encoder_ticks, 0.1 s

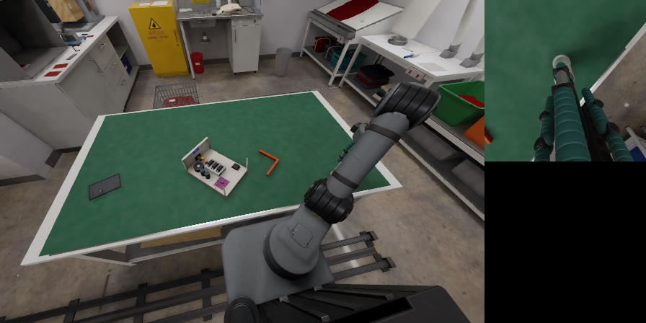R joints 57 -2 33 94 -17 61 -56, 369 -461 137, 1 -1 -100, -28 -96 1, 57. Torso joints 706. Base. Camera 12 152 771, 58 -13 -80, -22 -98 0
2701,2030,2426,3115,1859,2742,1406,57,706,0,0,2048

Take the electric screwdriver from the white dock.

2701,2031,2429,3118,1862,2734,1408,17,706,0,0,2048
